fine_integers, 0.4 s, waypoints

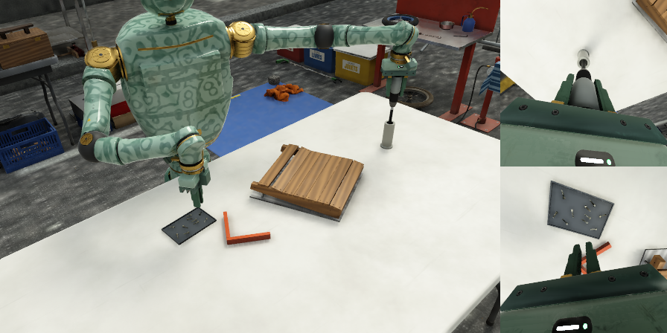R 501 -96 108, 0 0 -100, -77 64 0, 10. L 387 704 229, 0 -1 -100, -49 -87 1, 36. Base. Camera 1468 -292 893, -77 30 -57, 40 92 -6
50146,-9562,10819,13274,-28433,-52,996,38732,70418,22936,30314,-7983,-49,3609,0,0,0

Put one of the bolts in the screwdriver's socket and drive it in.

50130,-9564,10809,13277,-28437,-61,998,39231,68467,28626,30296,-7992,-40,2632,0,3,1
